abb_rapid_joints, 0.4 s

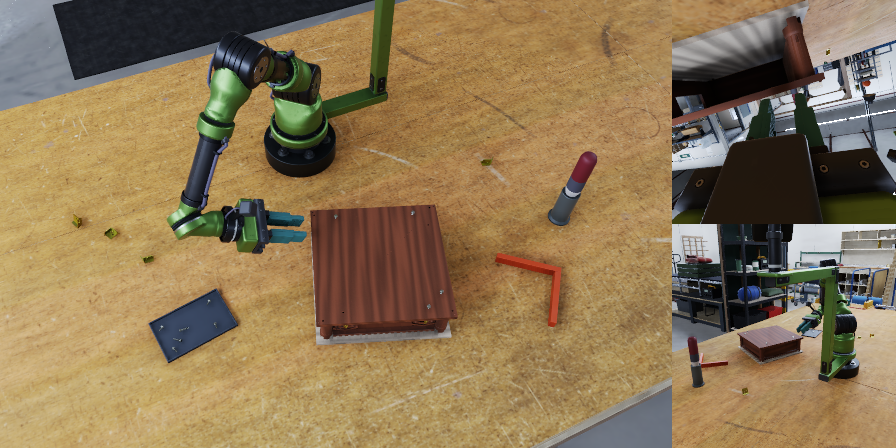R joints 42 39 -13 111 11 114 -12, 280 -117 106, 18 90 -39, -96 24 12, 25. Camera 943 -341 1097, -53 24 -81, 41 91 1
MoveAbsJ [41.8,38.9,-12.9,110.9,10.6,114.5,-12.1], vmax, fine, tool0;
g_MoveTo 24.9;

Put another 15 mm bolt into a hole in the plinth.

MoveAbsJ [34.9,44.2,-23.0,94.3,8.6,105.1,5.7], vmax, fine, tool0;
